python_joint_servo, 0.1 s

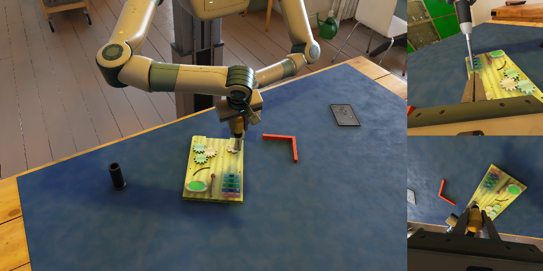R joints 68 42 -74 96 -85 91 64, 559 -202 1004, -27 23 -93, -23 -96 -17, 34. L joints 28 16 -83 104 -19 -52 -120, 497 -151 835, 65 -55 -52, -64 -76 0, 2. Torso joints 847. Base. Camera 1206 -673 1736, -64 34 -69, 47 88 0
right.servo_j([1.188, 0.736, -1.295, 1.674, -1.488, 1.596, 1.111])
right.gripper.move(0.034)
left.servo_j([0.487, 0.277, -1.457, 1.814, -0.324, -0.915, -2.094])
left.gripper.move(0.002)
torso.move(0.847)
base.move(0.000, 0.000, 0.000)

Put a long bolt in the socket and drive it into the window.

right.servo_j([1.188, 0.736, -1.294, 1.678, -1.486, 1.596, 1.116])
right.gripper.move(0.000)
left.servo_j([0.489, 0.277, -1.457, 1.813, -0.322, -0.914, -2.094])
left.gripper.move(0.000)
